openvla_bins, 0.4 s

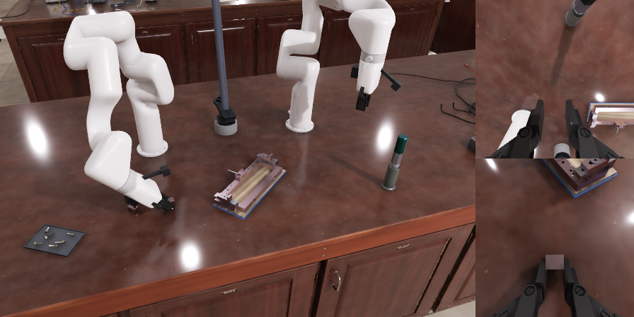R -238 142 1187, 59 47 65, 41 52 -75, 21. L 434 -197 1259, 1 82 58, -55 49 -68, 30. Camera 839, 0 -82 -58

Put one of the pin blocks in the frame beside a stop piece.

139 83 107 120 92 118 0 128 128 128 128 128 128 87
